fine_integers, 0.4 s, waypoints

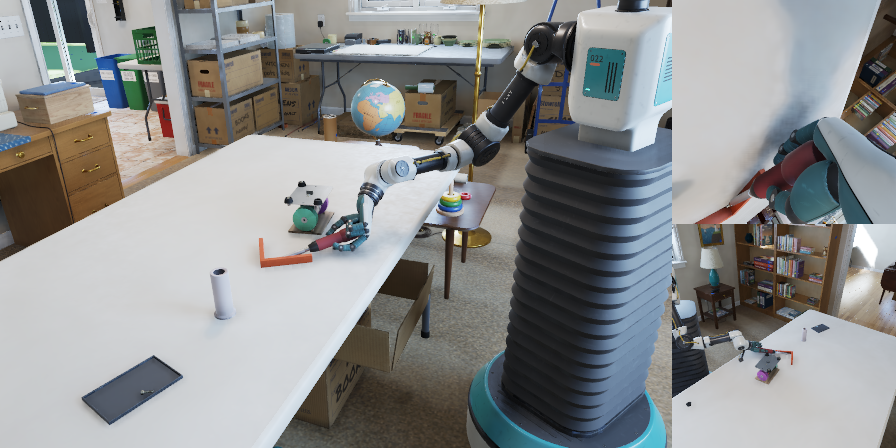R 558 -391 38, 93 -26 -26, 6 81 -58, 23, tips 16 29 124, 23 66 125, 7 67 125, -10 43 56, -22 42 51. Base. Camera 1280 654 682, -52 -74 -43, -81 59 -4
55788,-39090,3794,-3584,18535,-6385,2282,1599,2861,12357,2307,6559,12494,651,6727,12503,-981,4271,5598,-2158,4165,5105,0,0,0

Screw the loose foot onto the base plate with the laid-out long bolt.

56235,-38985,3840,-3602,18532,-6363,793,1566,4451,11866,2170,5653,12203,620,5735,12154,-1002,4221,5641,-2110,4163,5098,16,-5,1
